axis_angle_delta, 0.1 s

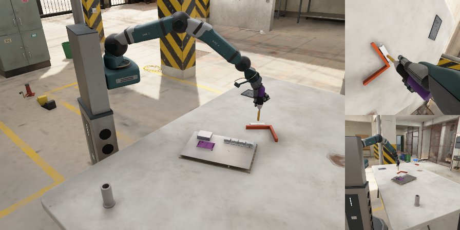R 643 -494 161, 13 -84 -53, 66 47 -58, 0, tips 71 93 77, 22 45 84, 5 40 72. Base. Camera -382 -1406 815, 41 78 -48, 87 -49 -4

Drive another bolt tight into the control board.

position: 0.0 0.1 -0.3; rotation: 0.94 0.32 -0.15 0.2; thumb: -0.7 0.3 0.2; index: 0.0 -0.1 -0.6; middle: 0.1 0.1 -0.7
base: 0.0 0.0 0.0
